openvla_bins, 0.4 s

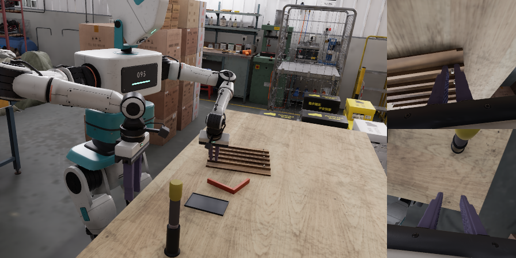R -176 180 924, -8 94 35, -23 32 -92, 38. L 95 133 1498, 3 64 77, -98 -13 15, 13. Base. Camera 678, 7 -94 -35

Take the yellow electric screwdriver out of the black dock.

128 128 128 128 128 128 75 128 115 118 128 128 128 26 128 128 128
